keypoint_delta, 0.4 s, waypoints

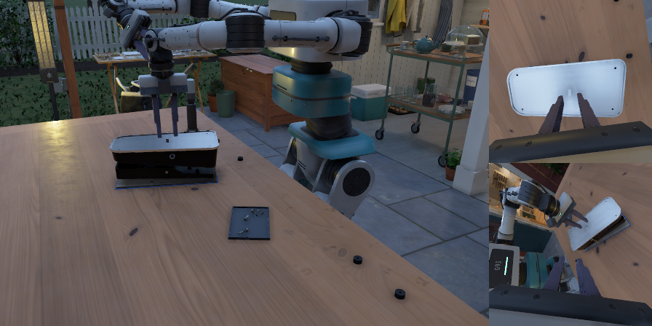R -282 203 1367, 59 62 -52, -59 77 24, 30. L -225 376 1142, 1 100 -2, 97 -1 26, 34. Base. Camera 1282, 0 38 92, 100 0 0

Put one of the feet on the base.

R500500500 L507489466504499509524500469 B500500500
